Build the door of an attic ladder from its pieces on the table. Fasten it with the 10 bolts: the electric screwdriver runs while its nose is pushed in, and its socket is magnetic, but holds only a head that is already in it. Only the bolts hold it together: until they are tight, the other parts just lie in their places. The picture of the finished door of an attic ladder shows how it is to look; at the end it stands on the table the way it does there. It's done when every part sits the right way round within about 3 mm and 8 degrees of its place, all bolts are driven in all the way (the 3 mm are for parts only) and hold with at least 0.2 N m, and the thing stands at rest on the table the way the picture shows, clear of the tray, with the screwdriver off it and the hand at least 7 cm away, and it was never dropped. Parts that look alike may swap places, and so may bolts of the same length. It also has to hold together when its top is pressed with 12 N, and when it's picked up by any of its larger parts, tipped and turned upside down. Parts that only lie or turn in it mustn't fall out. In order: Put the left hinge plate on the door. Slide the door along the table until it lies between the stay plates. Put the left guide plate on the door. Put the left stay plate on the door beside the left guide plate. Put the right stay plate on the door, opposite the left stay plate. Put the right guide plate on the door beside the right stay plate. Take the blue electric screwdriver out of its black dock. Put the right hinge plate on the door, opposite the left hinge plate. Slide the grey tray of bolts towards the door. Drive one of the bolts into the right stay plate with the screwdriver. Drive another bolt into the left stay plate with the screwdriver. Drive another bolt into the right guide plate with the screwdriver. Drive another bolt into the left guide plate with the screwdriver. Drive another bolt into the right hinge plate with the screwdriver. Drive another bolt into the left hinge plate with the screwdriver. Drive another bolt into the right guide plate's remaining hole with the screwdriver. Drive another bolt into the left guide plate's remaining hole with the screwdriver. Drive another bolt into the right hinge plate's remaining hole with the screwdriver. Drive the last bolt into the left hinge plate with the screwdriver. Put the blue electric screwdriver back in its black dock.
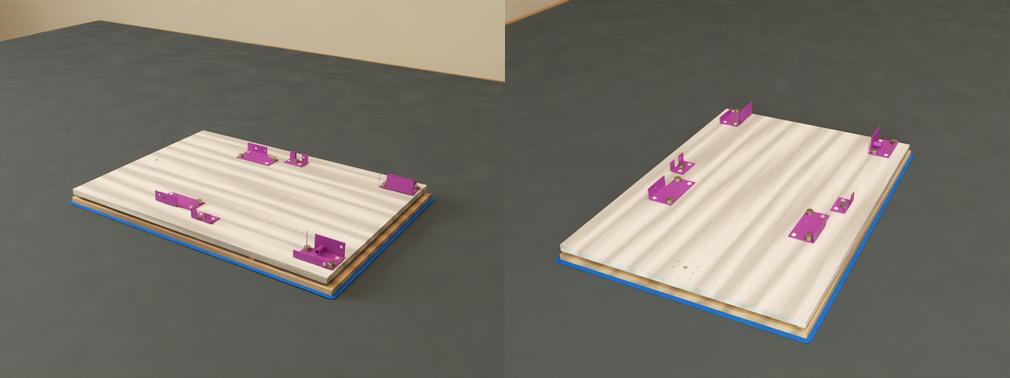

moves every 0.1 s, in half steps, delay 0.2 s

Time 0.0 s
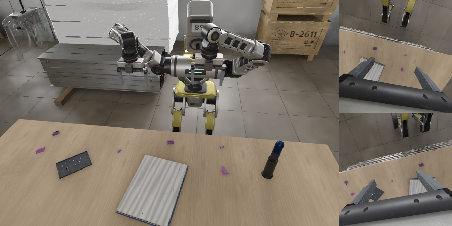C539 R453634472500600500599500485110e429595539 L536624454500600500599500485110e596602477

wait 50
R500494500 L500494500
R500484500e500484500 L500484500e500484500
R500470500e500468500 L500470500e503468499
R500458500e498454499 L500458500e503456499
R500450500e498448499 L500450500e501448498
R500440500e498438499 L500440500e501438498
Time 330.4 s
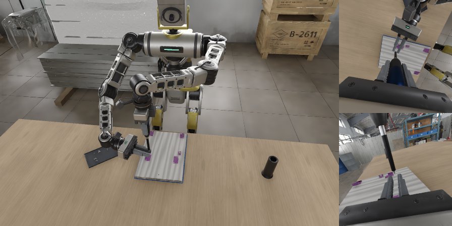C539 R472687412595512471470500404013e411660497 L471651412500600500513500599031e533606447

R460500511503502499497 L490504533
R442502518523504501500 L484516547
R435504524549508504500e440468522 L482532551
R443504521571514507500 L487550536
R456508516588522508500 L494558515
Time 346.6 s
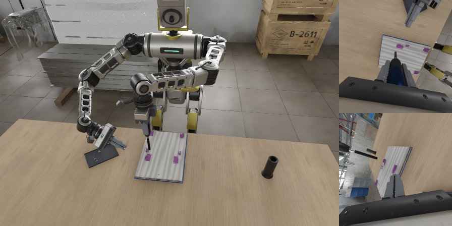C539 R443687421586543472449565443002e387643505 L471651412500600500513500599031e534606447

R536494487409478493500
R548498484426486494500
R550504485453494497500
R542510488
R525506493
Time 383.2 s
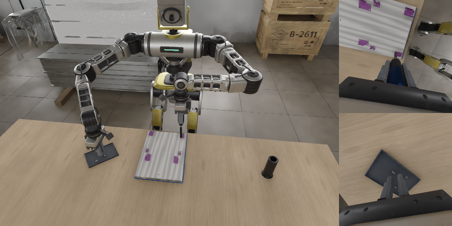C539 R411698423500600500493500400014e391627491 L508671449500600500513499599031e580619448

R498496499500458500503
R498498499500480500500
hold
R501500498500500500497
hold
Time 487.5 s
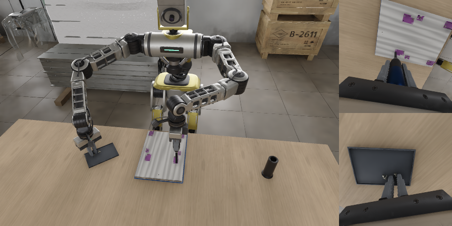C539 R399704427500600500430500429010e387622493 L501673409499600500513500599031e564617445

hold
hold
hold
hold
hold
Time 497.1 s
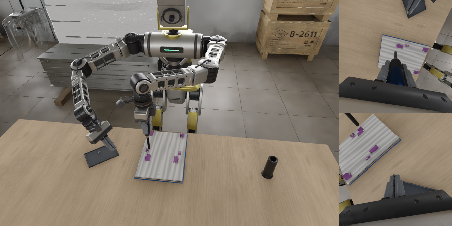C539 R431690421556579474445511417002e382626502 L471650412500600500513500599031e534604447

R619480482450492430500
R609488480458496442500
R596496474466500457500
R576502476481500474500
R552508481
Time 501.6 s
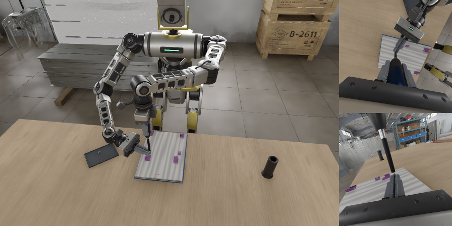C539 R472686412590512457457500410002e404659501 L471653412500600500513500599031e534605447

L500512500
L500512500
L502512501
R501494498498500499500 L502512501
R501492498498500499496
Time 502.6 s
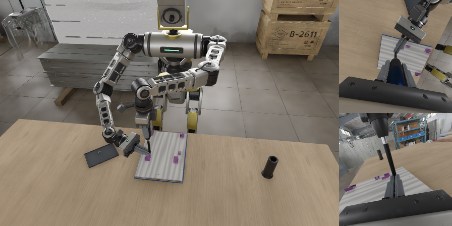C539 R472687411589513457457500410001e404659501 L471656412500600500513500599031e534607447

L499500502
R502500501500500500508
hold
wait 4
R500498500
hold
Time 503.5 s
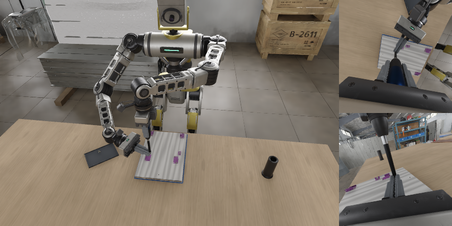C539 R472687412590512457457500410002e404659501 L471655412501600500513500599031e534606447

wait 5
R500500500500500500515
R500500500500500500511e499494497
hold
R500502500500500500500
hold
hold
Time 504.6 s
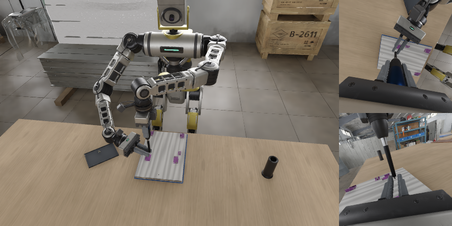C539 R472686411590512457457500410013e403658501 L471655412500600500513500599031e534606447

L501494498
L501488498
L500482500
L499478502
L499482502
L499490502
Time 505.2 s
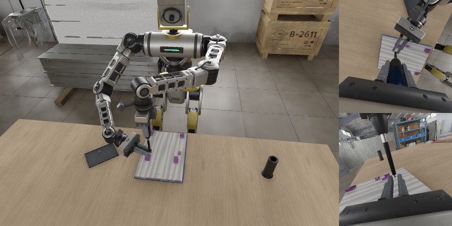C539 R472686411590512457457500410013e404658501 L471653412500600500513500599031e534605447

L500496500
hold
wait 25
R491502505
R472502514
R447502523505500504500 L496504505
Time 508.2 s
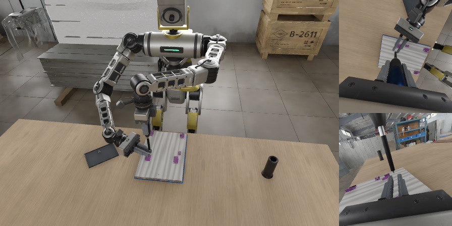C539 R472686411590512457457500410013e404658501 L471651412500600500513500599031e534604447

R423504527514502517500 L489520510
R408504532529502532500 L486540511
R397502531546506550500 L492560508
R390502533555510563500 L499564502
R383500532556516568500 L503550499
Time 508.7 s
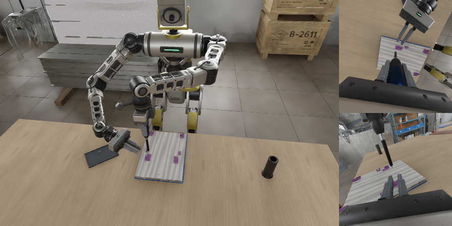C539 R456687418587528459456505410013e392650507 L469656413500600500513500599031e533607447

R380500535556520568500 L501528498
R380500535552522571500 L500510500
R383498532548524571500
R391494529542524569500
R407492523534522558500e513462466
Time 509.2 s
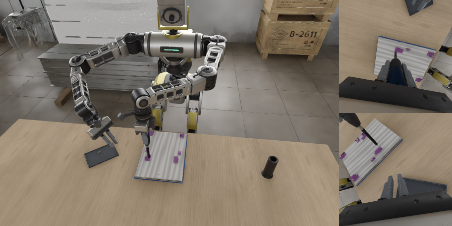C539 R426687427547586477436515424013e380622506 L469667414500600500513500599031e533612447

R432494516525516543500
R458496512516508529500 L500498500
R482498505
hold
R503500499500500500500
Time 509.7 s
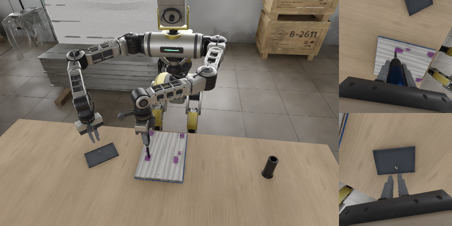C539 R404686433501600499421500439013e382614500 L469667414500600500513500599031e533612447

hold
R502500501
hold
hold
hold
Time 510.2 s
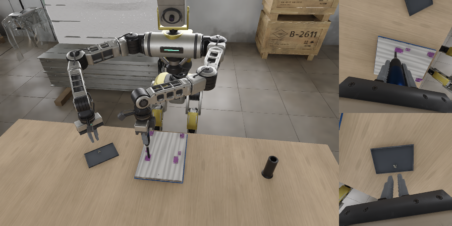C539 R404685433500600499421500439013e382613499 L469667414500600500513500599031e533612447

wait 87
R500502500500490500500 L500500500
R499506497500468500500 L498506499
R500510496500442500504 L498510499
R500512496500418500500 L498510499
R498516495500402500500 L500508500
R497518492500394500500 L500506500
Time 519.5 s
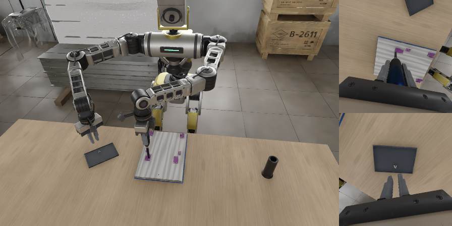C539 R404687432500600500436500423017e382614499 L469668413500600500513500599031e533613447

R497518492500394500504 L500506500
R499518493500400500500 L500506500
R497524492500420500500e507504488 L500504500
R497532492500456500500 L500502500
R498530495500484500500 L500502500
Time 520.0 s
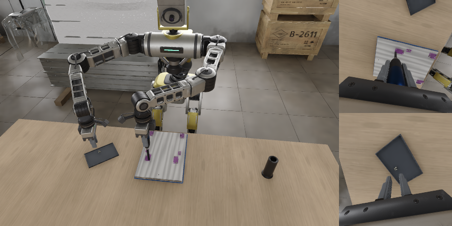C539 R403691430500600500523500403021e384617497 L469671413500600500513500599031e532614448

R498516499
hold
R500500500
hold
hold
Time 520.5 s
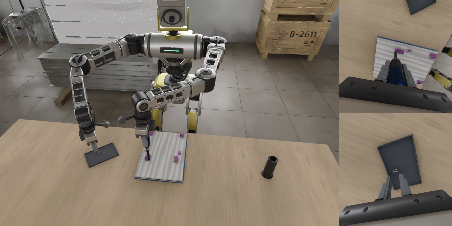C539 R403697429500600500542500409021e385618495 L469671413500600500513500599031e532615448

hold
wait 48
R500500500500500500497
R500508500500500500496 L500504500
R501520498 L500510500
R501528498 L500514500
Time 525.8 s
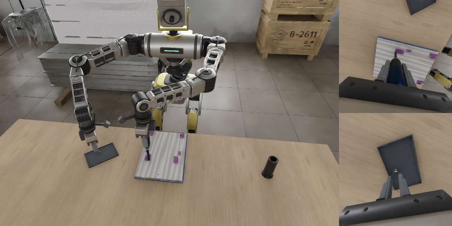C539 R403697429500600500542500409017e385618495 L469671413500600500513500599031e533615448

R500528500 L500516500
R500522500 L500514500
R500520500 L500514500
R500516500 L500516500
R500508500500500500497 L500518500
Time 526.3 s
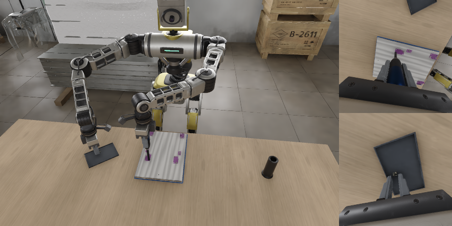C539 R403703429500600500542500409017e386621494 L469672413500600500513500599031e532615448

R501504498500500500496
L501520498
R501504498500500500497
hold
L500520500
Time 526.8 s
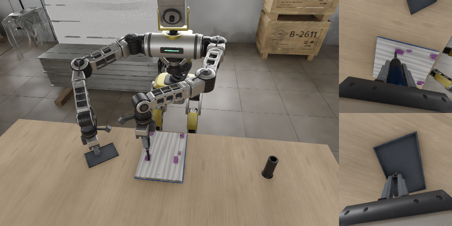C539 R403704429500600500542500409011e387622494 L469672413500600500513500599031e532616448

hold
R499498497500506500500
R498490495500516500500
R492486492500534500500
R488492488500554500500
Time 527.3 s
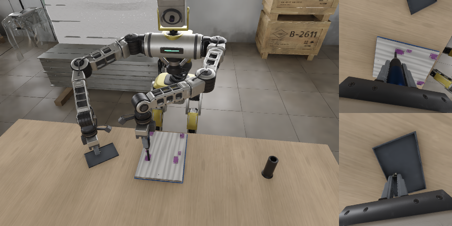C539 R403704429500600500539500408011e386622494 L469672413500600500513500599031e532616448

R484498487500568500500
R487502485500574500500
R487502485500568500500
R489502486500556500500
R492506492500538500500
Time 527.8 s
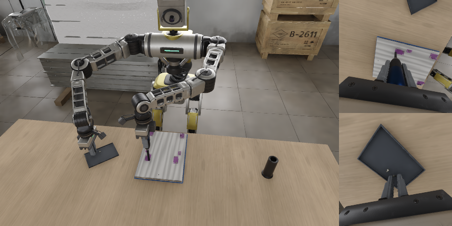C539 R400702427500600500486500401011e387621493 L469672413500600500513500599031e532616448

R495514496500520500507
R496516498
R499510497500502500500
R501494498500494500500
R501482498500484500500
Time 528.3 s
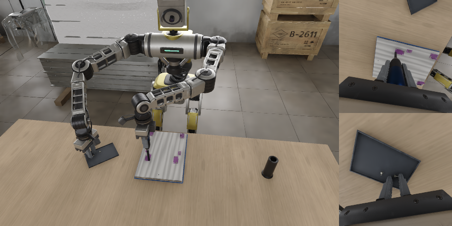C539 R398704425500600500462500407018e388623492 L469673413500600500513500599031e532616448

R500476496500460500500
R500484496500434500497
R501488494500412500508
R500488491502402501497e504490491
R500488489502402501500
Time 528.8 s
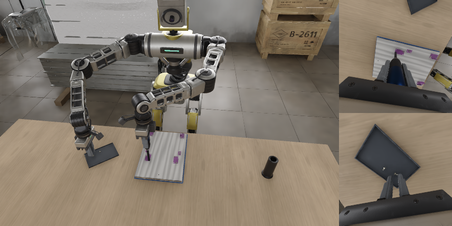C539 R398700425500600500498500400016e388621492 L469673413500600500513500599031e532616448

R502490490500406500500
R503492493500424500500
R502494496500446500500
R502498496500468500500
hold
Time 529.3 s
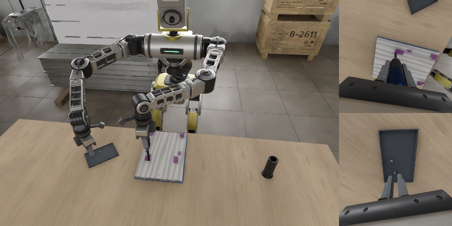C539 R399697423499600500570500428012e388620490 L469673413500600500512500599031e532616448

hold
R498502499502500501500
hold
hold
hold
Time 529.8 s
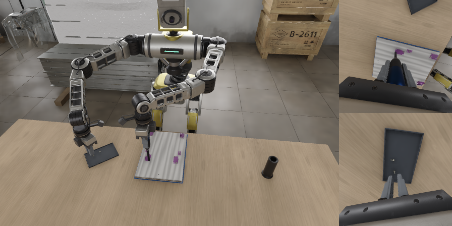C539 R399696422499600500576501436012e389620490 L469673413500600500513500599031e532616448

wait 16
R498508499 L503506499
R496522498 L503492499
R496528498501500498497 L503474499
R498526499500500500508 L503458499
R499520502 L504434502
R499520502 L502426501
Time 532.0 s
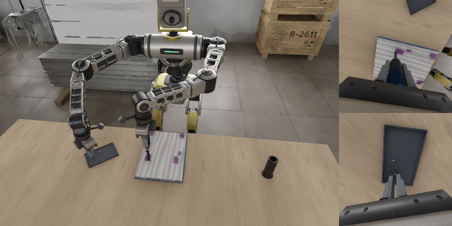C539 R398701422500600501576501435008e389622490 L469670413500600500513500599031e533615447

R498516499 L503424499
L503426499
L506448496
L510482491
L510502491
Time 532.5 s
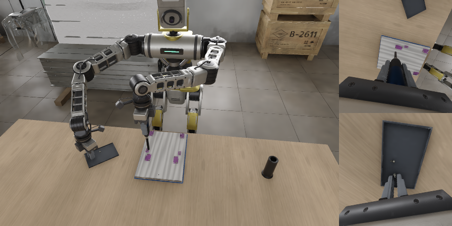C539 R398704422499600500576501435010e390623489 L470651413500600500513500599031e533606447

hold
L500502500
hold
hold
hold
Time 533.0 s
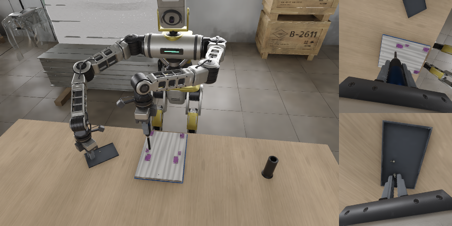C539 R398704422499600500576501436010e390623489 L472651412500600500513500599031e534605447

L500498500
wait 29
R500502500500500500497
hold
R499502502
R499502502500500500497
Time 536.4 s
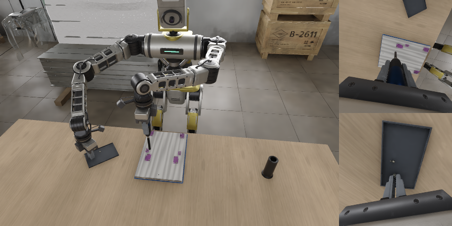C539 R398704422499600500576501436004e390623489 L472651412500600500513500599031e534605447

hold
hold
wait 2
R500502500500500500508
hold
R500492500
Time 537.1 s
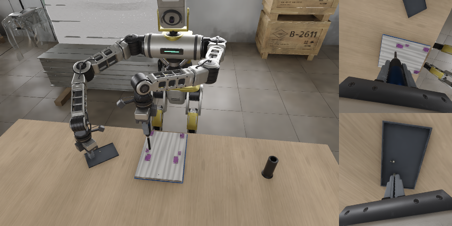C539 R398704422499600500576501436002e390623489 L472651412500600500513500599031e534605447

R503472499500500500508
R515450496498506495500
R537436494494514484500
R569446493489532465500
R604470491486552442500e476506535
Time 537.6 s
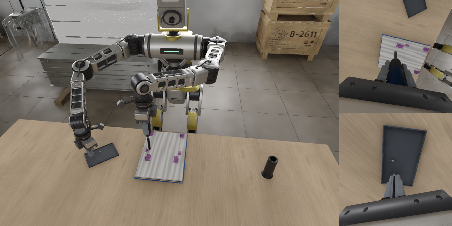C539 R399699422501600500575499434002e389621490 L472651412500600500513500599031e534605447

R625488489488566423500
R629490489494568413500
R627488488503564408500
R628484486509556404500
R626482487517548401500
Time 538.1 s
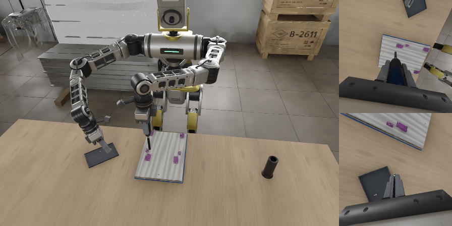C539 R426691419547586479527463411002e384625499 L472651412500600500513500599031e534605447

R621480487525540397500
R611484485526530406500
R602492481519518426500
R582500481512508453500e562558483
R560506483504504480500
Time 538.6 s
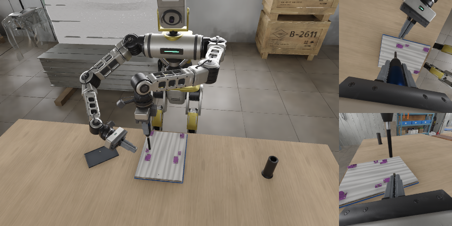C539 R458686415587529460462486408002e391647503 L472651412500600500513500599031e534605447

R534506487502502496500
hold
hold
hold
hold
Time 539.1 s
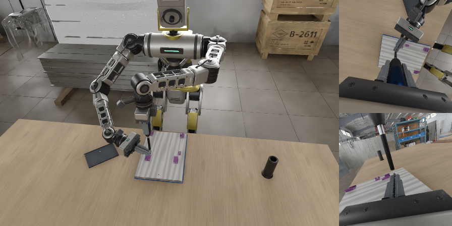C539 R472686412590512457457500410002e401655499 L472651412500600500513500599031e534604447

hold
R500500500
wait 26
L500502500
L499508497
L499510497
L497510501
L499510502
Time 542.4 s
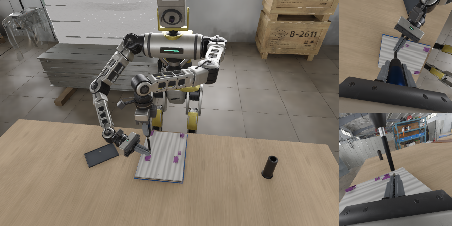C539 R472687412590512457457500410002e400655499 L472652411500600500513500599031e534605447

L499510502
L500510500
L498512499
L500514500
R502494501499500497508 L500514500
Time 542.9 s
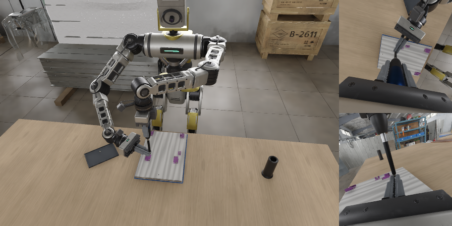C539 R472687412589513457457500410002e400655499 L471655412500600500513500599031e534606447

L500512500
hold
L500504500
L500498500
L500496500
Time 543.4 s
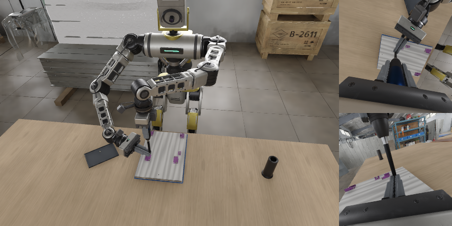C539 R472687412589513457456500410002e400655499 L471656412501600500513499599031e534607447

L499498502
L497498501
hold
R500500500
L500502500
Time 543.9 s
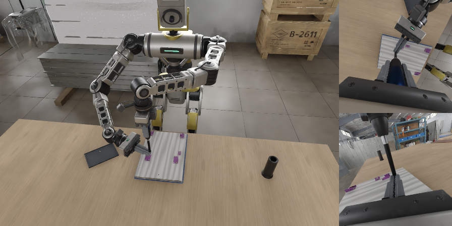C539 R472686412589512457457500410002e400655499 L471655412501600500513500599031e534606447

hold
hold
hold
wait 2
R500500500500500500514
R500500500500500500511
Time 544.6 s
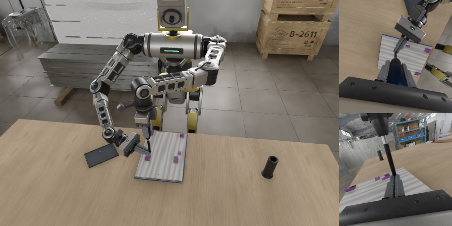C539 R472687412590512457457500410002e401655499 L471655412501600500513500599031e534606447

R500500500
hold
hold
L500496500
L498494499
L498488499
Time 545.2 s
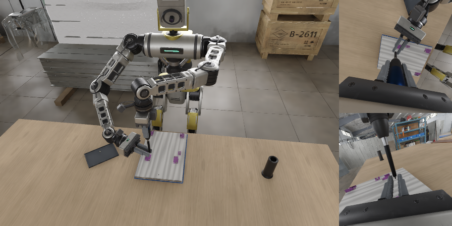C539 R472686412590512457457500410013e401655499 L471655412500600500513500599031e534607447

L499482502
L500478500
L500482500
L500490500
hold
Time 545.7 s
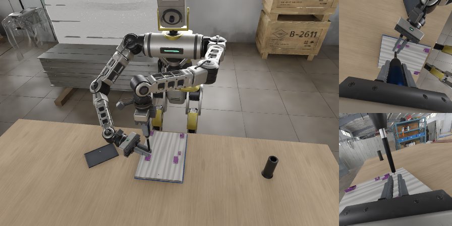C539 R472686412590512457457500410013e401655499 L471652412500600500513500599031e533605447

hold
hold
hold
hold
L500498500
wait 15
R489500506 L508498508
R469500515 L521500522
R444500524508500508500 L537500540
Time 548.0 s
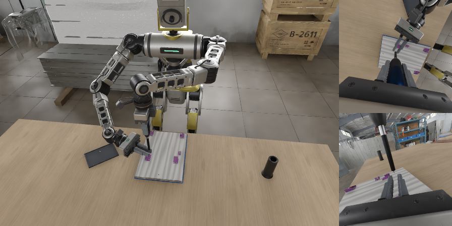C539 R472687412590512457457500410013e401655499 L471651412500600500513500599031e533604447

R422504529520502520500 L553498558
R406508531537504536500 L562498568
R401512533555510550500 L563498571
R396514533563516560500 L563500571
R390518533563522565500 L563500571
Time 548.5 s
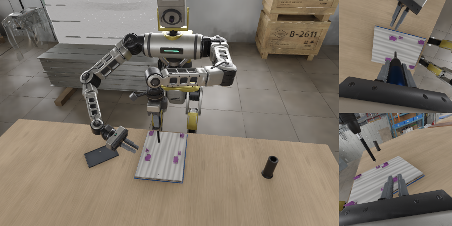C539 R453688419584536460454509412013e389645505 L483651425500600499513501599031e550606444

R383516532562528568500 L564502574
R379514532560532572500e505404469 L565502576
R379510532555536574500 L569504578e570510515
R384510530547536573500 L568510573
R401516527535528561500 L562526564
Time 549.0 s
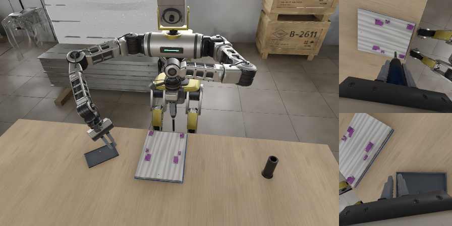C539 R423691428536591482425517436013e381615501 L501652444500600499513501599031e570607445

R436524516519516537500 L541550542
R471526507509506515500 L520564520
R490520502 L507556505
L502536501
L500516500
